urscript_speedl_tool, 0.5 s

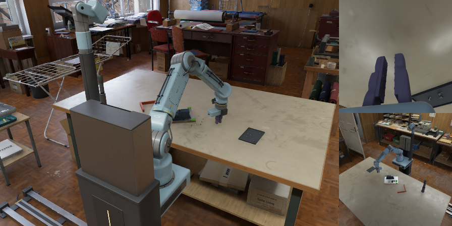R 273 741 1388, -3 100 5, 87 0 49, 13. Base. Camera 1543, -1 44 90, 100 2 0

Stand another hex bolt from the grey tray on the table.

speedl(in_tool([-0.142, 0.034, -0.009, -0.07, 0.58, 0.31]), a=5)
rq_move(210)
set_base([0.000, 0.000, 0.000])
